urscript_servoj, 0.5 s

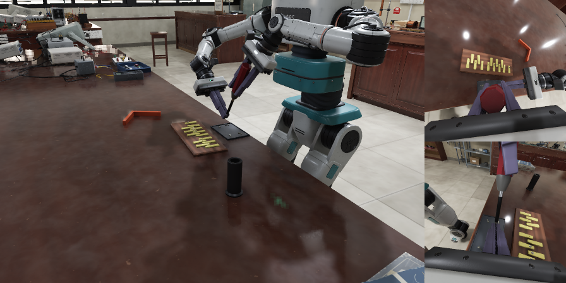R joints 62 49 -86 104 -67 43 -62, 402 -26 69, -7 78 -63, 100 9 0, 2. L joints 83 48 -81 135 -111 69 -81, 404 53 190, 36 -42 -83, 7 -87 48, 33. Torso joints 335. Base. Camera 973 1037 489, -40 -82 -40, -90 44 0
servoj([1.0863, 0.8564, -1.4975, 1.8227, -1.1752, 0.7557, -1.0778]) # right
rq_move(252) # right
servoj([1.4520, 0.8415, -1.4219, 2.3482, -1.9454, 1.1980, -1.4199]) # left
rq_move(189) # left
set_torso([0.335])
set_base([0.000, 0.000, 0.0000])

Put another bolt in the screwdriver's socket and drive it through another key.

servoj([1.0841, 0.8577, -1.4951, 1.8235, -1.1707, 0.7544, -1.0819]) # right
rq_move(255) # right
servoj([1.4553, 0.8328, -1.4214, 2.3487, -1.9456, 1.2045, -1.4118]) # left
rq_move(255) # left
set_base([0.000, 0.000, 0.0001])
